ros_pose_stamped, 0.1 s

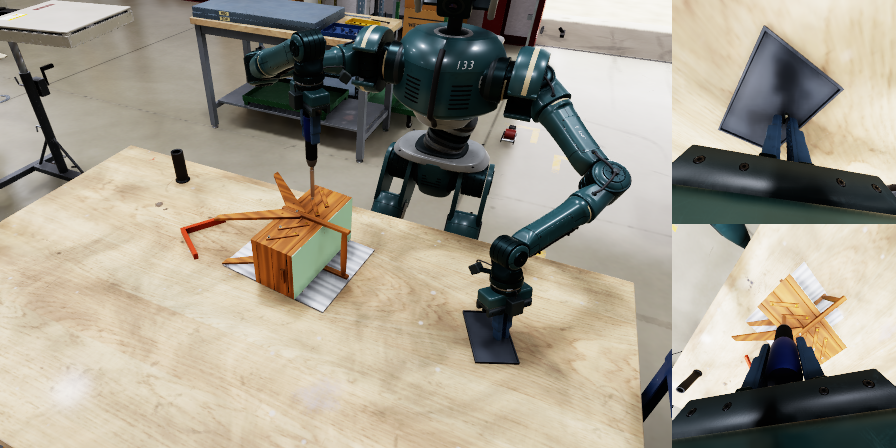R 425 -217 345, -1 1 -100, 57 82 0, 35. L 525 318 17, 17 17 -97, -71 71 0, 9. Base. Camera 1315 269 860, -72 -34 -61, -43 90 1
right_pose: {position: {x: 0.4246, y: -0.2170, z: 0.3452}, orientation: {x: -0.297, y: -0.955, z: -0.003, w: 0.004}}
right_gripper: {position: 0.0346}
left_pose: {position: {x: 0.5251, y: 0.3181, z: 0.0170}, orientation: {x: -0.381, y: 0.917, z: 0.045, w: 0.109}}
left_gripper: {position: 0.0091}
base: {forward: 0.0000, left: 0.0000, turn_left: 0.000}

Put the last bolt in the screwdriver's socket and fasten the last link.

right_pose: {position: {x: 0.4249, y: -0.2167, z: 0.3460}, orientation: {x: -0.297, y: -0.955, z: -0.002, w: 0.004}}
right_gripper: {position: 0.0011}
left_pose: {position: {x: 0.5263, y: 0.3215, z: 0.0142}, orientation: {x: -0.383, y: 0.922, z: 0.022, w: 0.046}}
left_gripper: {position: 0.0096}
base: {forward: 0.0000, left: -0.0002, turn_left: 0.000}
